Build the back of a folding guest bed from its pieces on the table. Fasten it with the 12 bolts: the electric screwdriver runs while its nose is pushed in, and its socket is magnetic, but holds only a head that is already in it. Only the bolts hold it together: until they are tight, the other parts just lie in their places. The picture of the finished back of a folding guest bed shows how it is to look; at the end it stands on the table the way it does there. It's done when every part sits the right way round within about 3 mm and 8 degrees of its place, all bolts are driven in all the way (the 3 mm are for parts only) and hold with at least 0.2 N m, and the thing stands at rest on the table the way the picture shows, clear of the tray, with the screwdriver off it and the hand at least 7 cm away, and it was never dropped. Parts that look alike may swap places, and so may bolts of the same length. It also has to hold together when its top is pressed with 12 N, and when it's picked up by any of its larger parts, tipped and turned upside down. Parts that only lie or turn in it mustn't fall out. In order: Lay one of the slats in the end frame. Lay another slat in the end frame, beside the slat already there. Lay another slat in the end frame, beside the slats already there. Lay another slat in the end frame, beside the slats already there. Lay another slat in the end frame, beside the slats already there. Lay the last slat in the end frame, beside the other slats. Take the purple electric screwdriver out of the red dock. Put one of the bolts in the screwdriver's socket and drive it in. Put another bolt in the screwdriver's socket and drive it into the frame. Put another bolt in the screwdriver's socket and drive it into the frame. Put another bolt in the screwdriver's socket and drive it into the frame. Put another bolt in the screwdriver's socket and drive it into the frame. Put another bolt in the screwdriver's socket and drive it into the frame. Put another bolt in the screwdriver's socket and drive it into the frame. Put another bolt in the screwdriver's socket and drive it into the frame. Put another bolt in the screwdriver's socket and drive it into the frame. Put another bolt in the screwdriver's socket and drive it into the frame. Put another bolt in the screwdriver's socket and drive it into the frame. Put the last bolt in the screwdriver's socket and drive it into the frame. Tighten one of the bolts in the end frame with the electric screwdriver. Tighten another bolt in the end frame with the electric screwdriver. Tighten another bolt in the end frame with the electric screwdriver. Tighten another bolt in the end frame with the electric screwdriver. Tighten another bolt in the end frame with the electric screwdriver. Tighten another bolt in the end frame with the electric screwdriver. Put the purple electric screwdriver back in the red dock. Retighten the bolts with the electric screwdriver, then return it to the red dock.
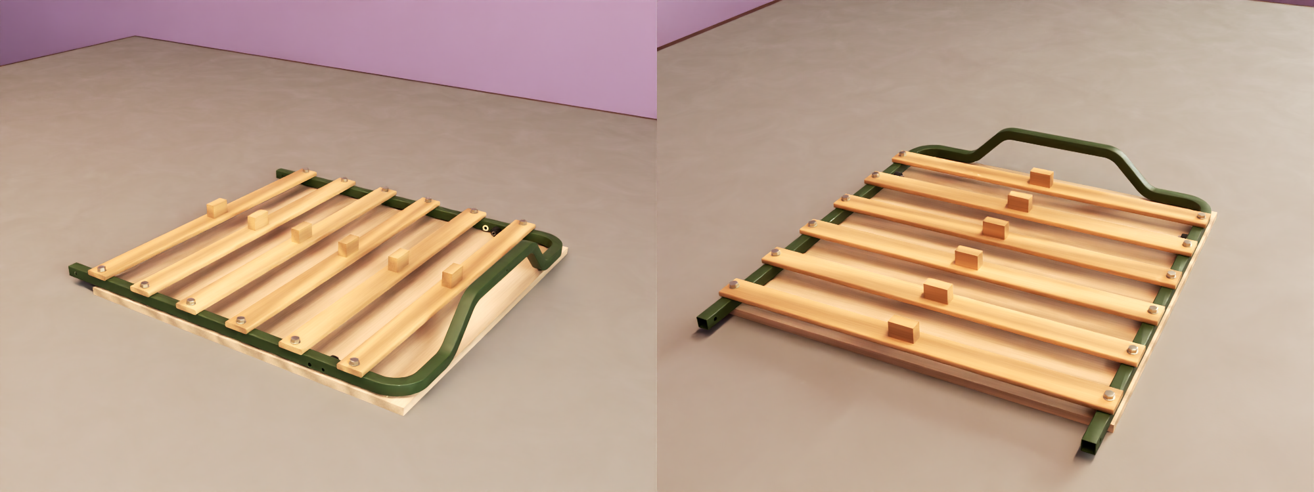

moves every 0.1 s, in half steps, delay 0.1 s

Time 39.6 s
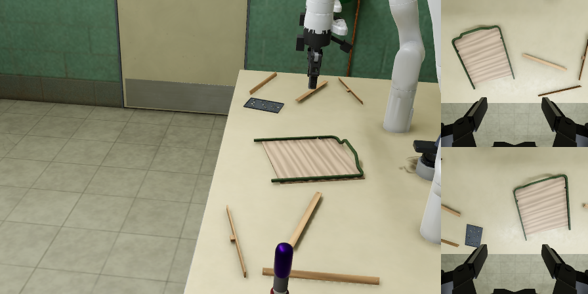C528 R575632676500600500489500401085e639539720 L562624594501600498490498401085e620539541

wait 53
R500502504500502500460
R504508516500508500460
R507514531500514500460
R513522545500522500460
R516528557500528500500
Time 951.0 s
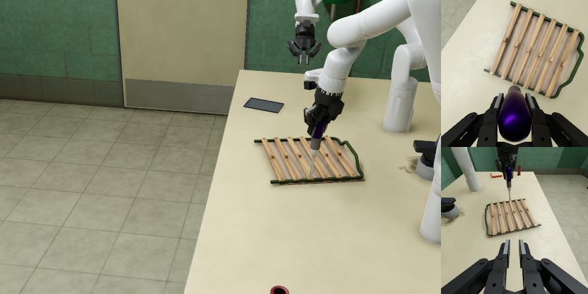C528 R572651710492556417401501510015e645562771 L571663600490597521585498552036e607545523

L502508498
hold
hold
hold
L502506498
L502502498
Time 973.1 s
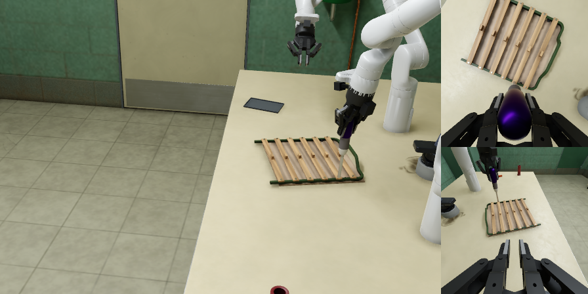C528 R572651710492556417401501510015e645562771 L593664602489597520585498552037e624538528

hold
hold
L502506498
L502502498
L500498498
L500496500
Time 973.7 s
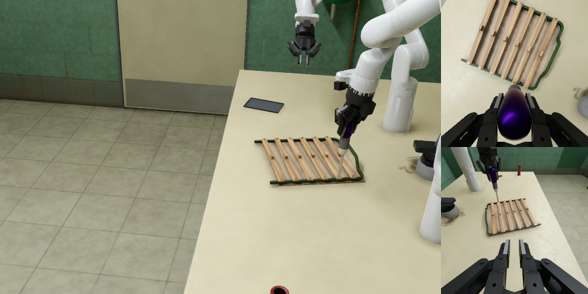C528 R572651710492556417401501510015e645562771 L593664602489597520586499552037e624538528

L500498500
hold
hold
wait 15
L498500500
L494500497502500496500
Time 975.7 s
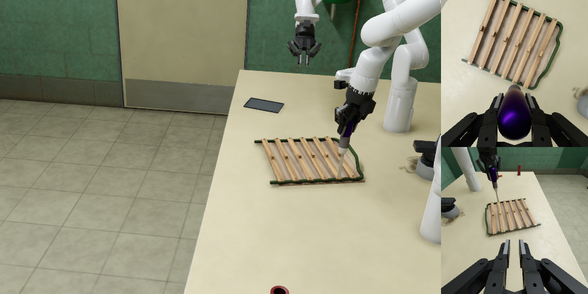C528 R572651710492556417401501510015e645562771 L593663602490597520586498552037e624538528

L487502493505500491500
L474502483512500483500
L459504474517500474500
L451508471519500468500e388574395
L451510475519500468500
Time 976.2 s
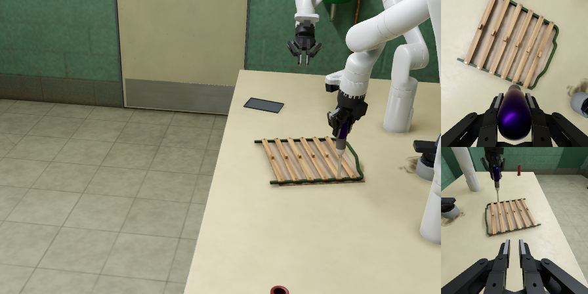C528 R572651710492556417401501510015e645562771 L589663599499596526585487551037e612544516

L455512477519498472500
L457514476519498474500
L472510483514498482500
L485504492509498491500
L494494499
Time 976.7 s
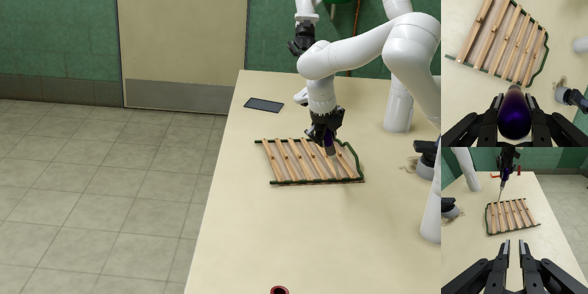C528 R572651710492556417401501510015e645562771 L577667592527587542576454546037e589566495

L494486499
L491478495
L489470493
L496460498
L511456505496500504500
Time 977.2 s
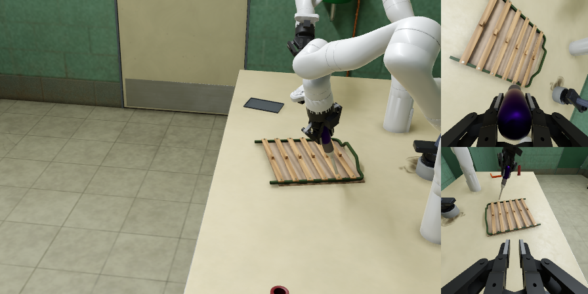C528 R572651710492556417401501510015e645562771 L575663591527586543576454546037e591566493

L532464515491500513500
L555478524486500522500e570430549
L572490532485500528500
L580494536483500530500
L582494535481500530500
